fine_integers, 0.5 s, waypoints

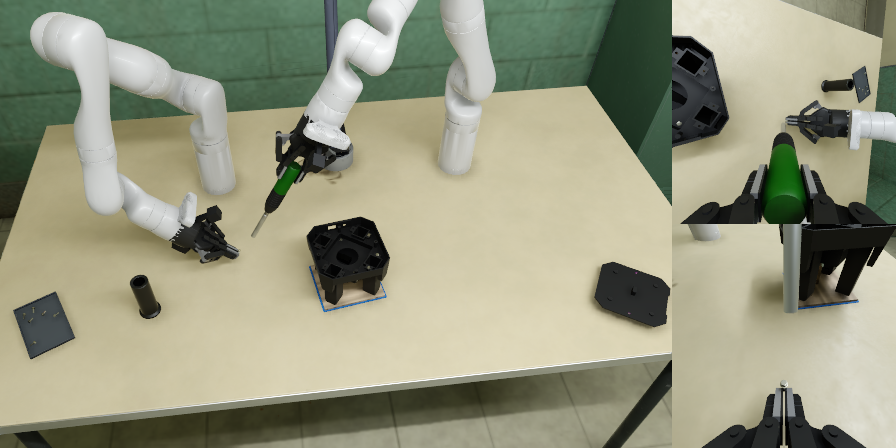R 358 -295 57, 0 71 -70, 100 -1 0, 2. L 365 -132 297, 0 -47 -88, 0 -88 47, 31. Camera 1292 -143 1121, -68 7 -73, 12 99 -1
35800,-29464,5741,-17625,-17441,-7380,167,36507,-13209,29708,26496,-62,-8,3060

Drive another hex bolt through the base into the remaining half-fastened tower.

35829,-29453,5753,-17624,-17452,-7384,0,35844,-14501,27490,26048,-17,16,2086
